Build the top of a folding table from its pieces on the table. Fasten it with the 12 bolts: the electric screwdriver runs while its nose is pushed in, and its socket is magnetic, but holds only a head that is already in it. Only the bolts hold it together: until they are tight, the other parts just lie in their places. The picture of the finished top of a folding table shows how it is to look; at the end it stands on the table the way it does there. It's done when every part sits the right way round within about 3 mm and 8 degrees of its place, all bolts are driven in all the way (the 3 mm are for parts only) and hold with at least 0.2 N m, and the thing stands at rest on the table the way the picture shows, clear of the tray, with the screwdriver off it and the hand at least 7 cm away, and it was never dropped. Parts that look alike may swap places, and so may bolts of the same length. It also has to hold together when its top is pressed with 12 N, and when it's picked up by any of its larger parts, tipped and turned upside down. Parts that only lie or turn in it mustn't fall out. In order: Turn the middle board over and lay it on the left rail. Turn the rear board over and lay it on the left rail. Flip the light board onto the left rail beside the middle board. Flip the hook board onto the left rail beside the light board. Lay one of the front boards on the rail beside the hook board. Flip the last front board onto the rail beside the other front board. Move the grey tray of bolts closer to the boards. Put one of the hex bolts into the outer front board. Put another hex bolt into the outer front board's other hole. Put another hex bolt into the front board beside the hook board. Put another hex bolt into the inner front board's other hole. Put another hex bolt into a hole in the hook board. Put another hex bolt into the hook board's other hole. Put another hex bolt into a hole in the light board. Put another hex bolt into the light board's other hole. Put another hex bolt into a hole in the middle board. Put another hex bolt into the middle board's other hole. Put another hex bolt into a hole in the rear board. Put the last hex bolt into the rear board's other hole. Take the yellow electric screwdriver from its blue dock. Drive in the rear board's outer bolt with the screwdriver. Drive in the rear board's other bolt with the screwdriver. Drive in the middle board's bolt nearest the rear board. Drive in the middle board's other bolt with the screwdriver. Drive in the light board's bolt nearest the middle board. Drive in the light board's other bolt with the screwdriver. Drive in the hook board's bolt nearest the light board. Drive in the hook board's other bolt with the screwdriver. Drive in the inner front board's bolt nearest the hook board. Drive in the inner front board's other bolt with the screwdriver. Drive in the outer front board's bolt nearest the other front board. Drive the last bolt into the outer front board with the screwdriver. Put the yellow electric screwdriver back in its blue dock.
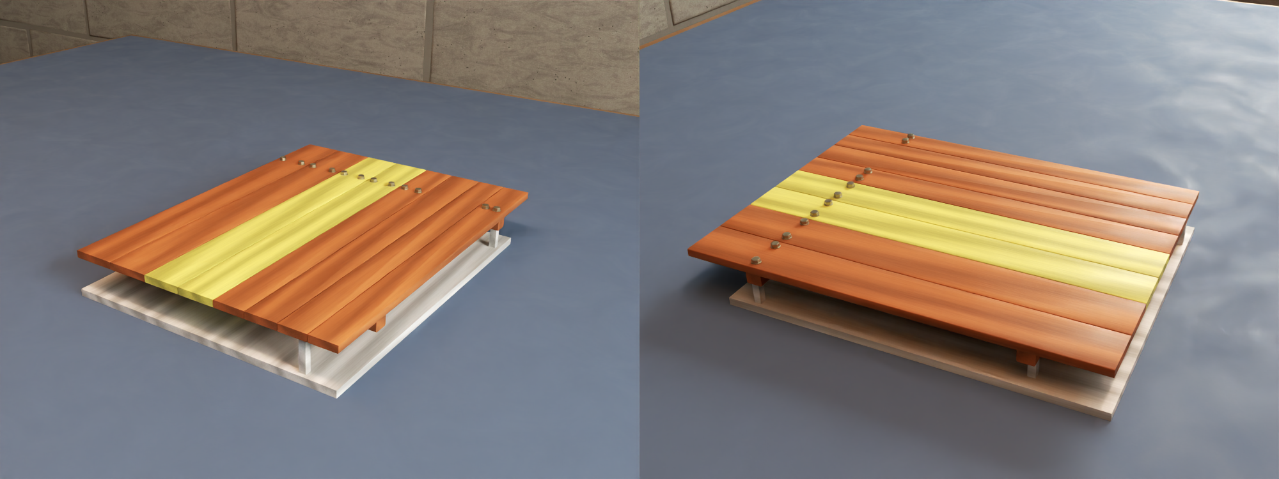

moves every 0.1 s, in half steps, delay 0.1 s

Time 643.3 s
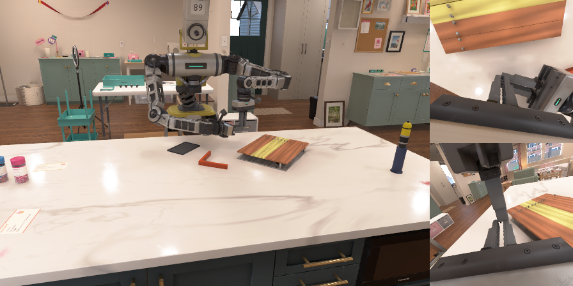C521 R536623626581515557557500418010e430611632 L537620625500600500418500442006e592569671

R477496489500500503500 L509486498
R454494479495500507500 L527486494500498500500
R436492474491500514500 L549490488500494500500
R418494471485500522500 L569500481500490500500
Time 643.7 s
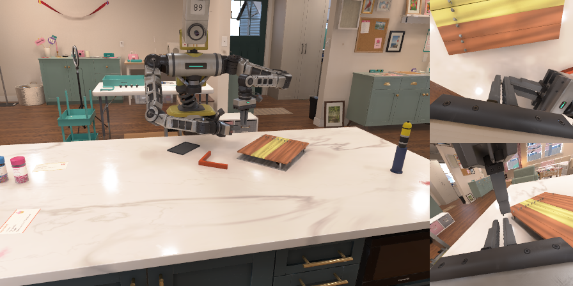C521 R531622624581518557557500418010e425611630 L539618624500600500419500442006e593568672

R405496472480500529500 L586508476500486500500
R400494469479500530500 L595512477500486500500
R400492469477498531500 L598514477500486500500
R398492470478498533500 L598514474499486499500
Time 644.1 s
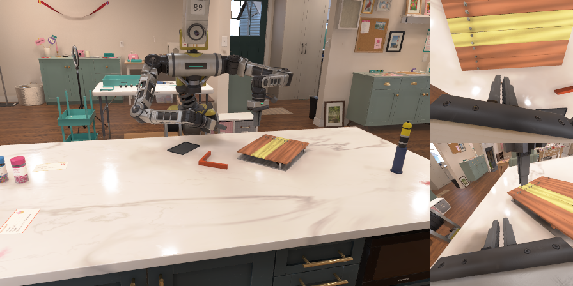C521 R509620617574543551557500418010e403602623 L559619619499600500425500434006e597566681

R397494472478500533500 L601516471499486499500
R397496472477500531500 L599518473499486499500
R400494472477498531500e442458495 L601520474501486499500
R398492470478498533500 L599520473500486500500
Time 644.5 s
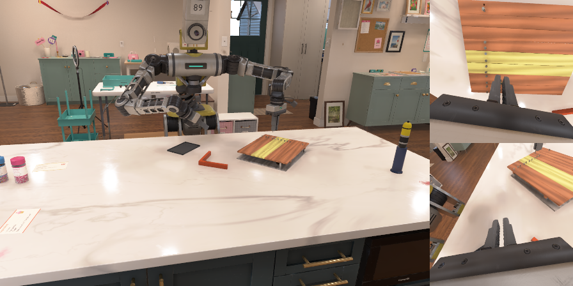C521 R489619611563565543557499418010e391594621 L578622613499600500432500427006e598565683

R395490470478500533500 L598518471499486499500
R394490472478500533500 L598516471499486499500
R392492473478498533500 L594516470499488499500
R394494472478498533500 L581520473499490499500
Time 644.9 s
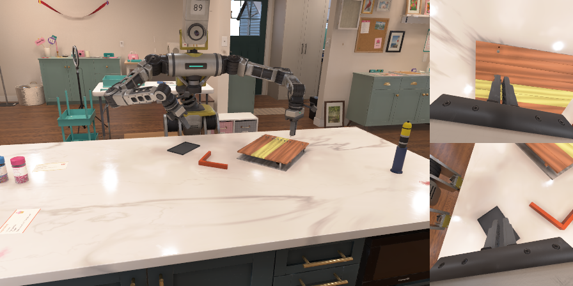C521 R467617605544584530557500418010e379584621 L600626607499600500440500420006e596566679

R394490469478500533500 L561522481500492497500
R396486467477500531500 L536520489500494497500
R396486467477498531500 L514514495
R401486471478500533500 L504508499
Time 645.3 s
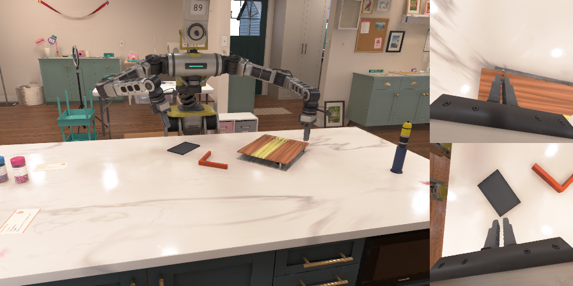C521 R444615599523596515557500418010e369575625 L614631603500600500445500417006e593568672

R412488474480500529500
R436492480486500520500 L499500499
R461494489492500512500
R482496495
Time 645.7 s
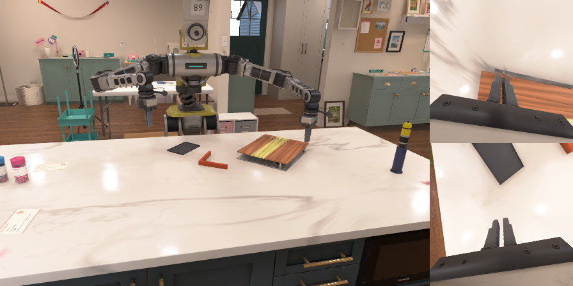C521 R425612594503600501557499418010e363569630 L614632603500600500445500416006e593568672

hold
hold
hold
hold
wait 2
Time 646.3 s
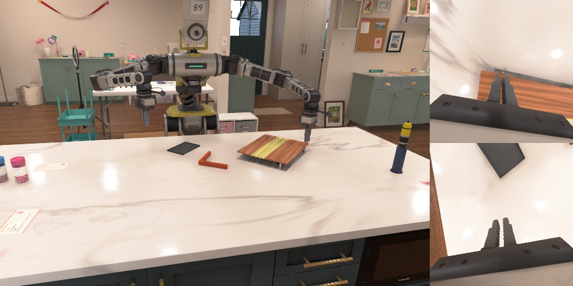C521 R423612593501600500557500418010e362569630 L614632603500600500445500416006e593568672

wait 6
L499504499
L497506497
L495510497
L493510495
hold
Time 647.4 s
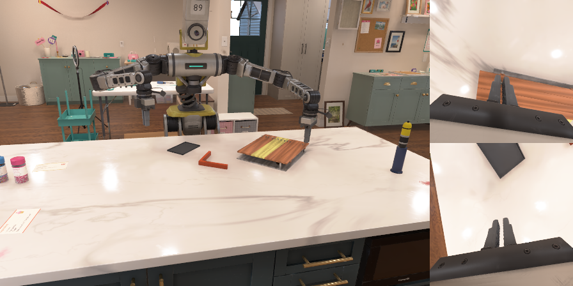C521 R423612593501600500557500418010e362569630 L613633603500600500445500416006e593569671

L499504499
L501504499
L501504499
L500506500
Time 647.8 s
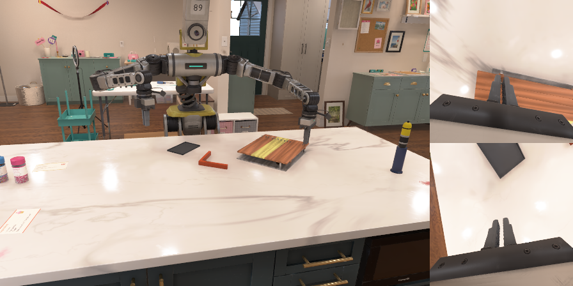C521 R423612593501600500557500418010e362569630 L613634602500600500445500416006e592569671

L499506501
L499506501
L500508500
L500510500
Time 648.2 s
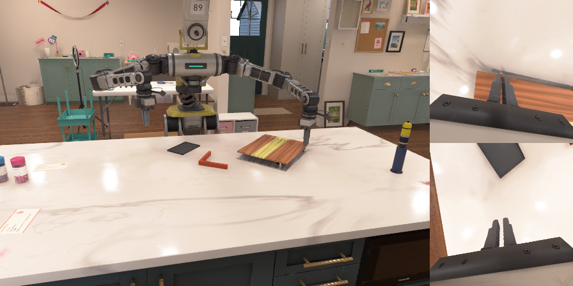C521 R423612593501600500557500418010e362569630 L613635602501600500445500416006e592570671

hold
hold
hold
hold
R501500499
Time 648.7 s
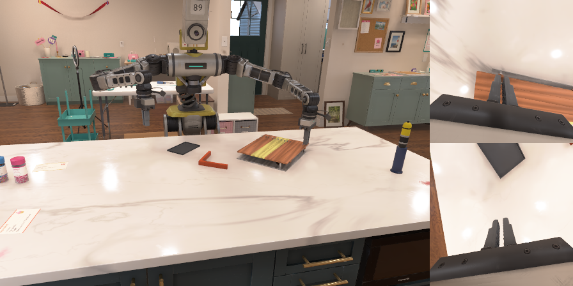C521 R423612593501600500557500418010e362569630 L613635602500600500445500416006e592570670

hold
L500506500
L500502500
L499500501
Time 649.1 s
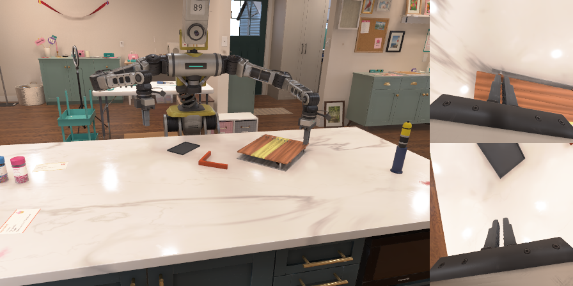C521 R423612593501600500557500418010e362569630 L613635602500600500445500416006e592570670

hold
L500502503
L500504500
L500506500
